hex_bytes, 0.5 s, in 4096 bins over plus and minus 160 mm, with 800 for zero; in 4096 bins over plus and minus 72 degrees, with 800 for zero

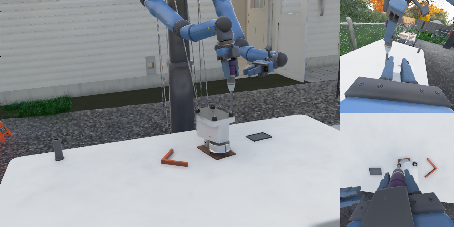R 257 331 1546, 13 98 -18, -84 1 -54, 40. L 357 351 1665, -84 15 -52, -53 0 85, 23. Base. Camera 1480, -2 31 95, 100 6 0

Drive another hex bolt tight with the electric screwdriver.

7B681490C800800800FCB800800800800800800C24800800800
